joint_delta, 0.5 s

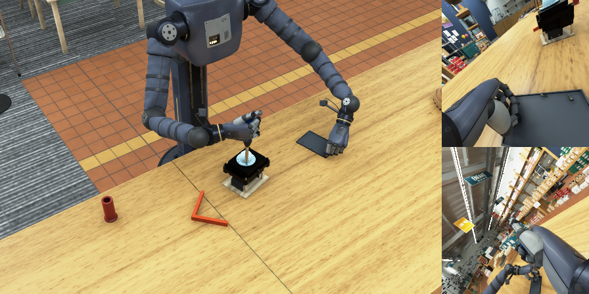R joints 27 29 -5 88 117 -58 20, 579 -170 321, -17 98 11, 98 16 11, 0, tips 67 94 79, 21 39 77, 5 31 68, -11 30 67, -28 41 75. L joints 51 26 -53 49 96 -55 -52, 643 151 -2, -8 -23 -97, -59 79 -14, 0, tips 18 -40 104, 19 -54 107, 7 -44 66, -10 -41 59, -22 -41 54. Torso joints 680. Base. Camera 1607 -1094 1415, -60 44 -67, 60 80 -1

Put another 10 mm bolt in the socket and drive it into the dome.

R502501499500498500501500t497502501i500500495m500502495r500501495l500500497 L499498500496501500497500t500499501i500502499m500500500r500500500l501501501 B500500500
